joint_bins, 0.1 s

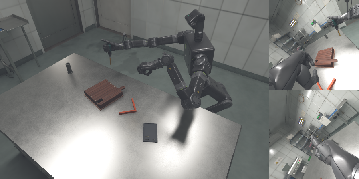R joints 79 16 -56 64 6 -19 143, 787 -6 295, 49 87 6, 87 -50 0, 0, tips 65 95 80, 22 43 70, 5 42 70, -12 39 69, -29 46 72. L joints 62 64 -16 124 67 -85 30, 487 300 274, 30 -7 -95, -93 20 -31, 5, tips 17 -32 106, 18 -62 108, 6 -43 74, -10 -40 66, -21 -39 60. Torso joints 190. Base. Camera 542 1306 1059, 0 -73 -68, -100 0 1

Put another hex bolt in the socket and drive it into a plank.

128 128 128 128 128 128 128 0 128 128 128 128 128 128 128 128 128 128 128 128 128 128 128 128 128 128 128 128 128 128 15 128 128 128 128 128 128 128 128 128 128 128 128 128 128 128 128 124 134 124
